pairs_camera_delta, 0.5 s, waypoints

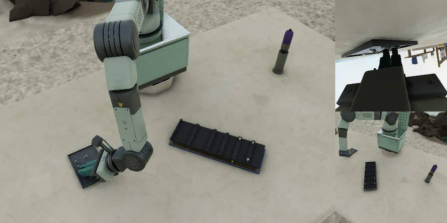R -268 190 1039, -82 29 49, -16 71 -68, 6. Camera 898, -1 -69 -72

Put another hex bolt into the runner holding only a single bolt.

position x=+16 y=-17 z=-14 rotation rx=-0.4 ry=+1.4 rz=-0.7 grip=-6
